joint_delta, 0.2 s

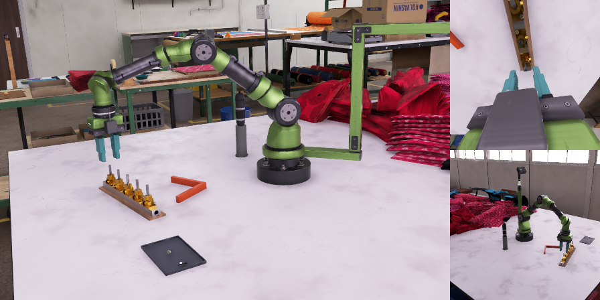R joints 53 45 -14 67 -12 83 -150, 259 -469 112, 0 0 -100, 86 -51 0, 35. Camera 1451 399 540, -89 -36 -29, -37 93 -4

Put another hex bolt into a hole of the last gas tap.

R501498500490494515495500
